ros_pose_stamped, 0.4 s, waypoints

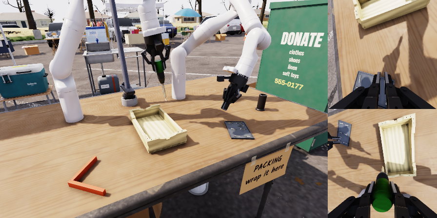R 324 86 292, 0 17 -99, -17 -97 -17, 33. L 495 343 112, 0 -45 -89, -94 29 -15, 8. Camera 1073 -218 460, -83 35 -43, 41 91 -4
right_pose: {position: {x: 0.3235, y: 0.0864, z: 0.2922}, orientation: {x: -0.993, y: 0.086, z: 0.007, w: 0.085}}
right_gripper: {position: 0.0330}
left_pose: {position: {x: 0.4951, y: 0.3425, z: 0.1119}, orientation: {x: 0.564, y: -0.793, z: 0.189, w: 0.133}}
left_gripper: {position: 0.0080}

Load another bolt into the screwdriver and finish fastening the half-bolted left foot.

right_pose: {position: {x: 0.2524, y: 0.0016, z: 0.2740}, orientation: {x: -1.000, y: 0.016, z: -0.001, w: 0.018}}
right_gripper: {position: 0.0004}
left_pose: {position: {x: 0.5472, y: 0.3575, z: 0.0689}, orientation: {x: 0.484, y: -0.875, z: 0.023, w: 0.011}}
left_gripper: {position: 0.0090}
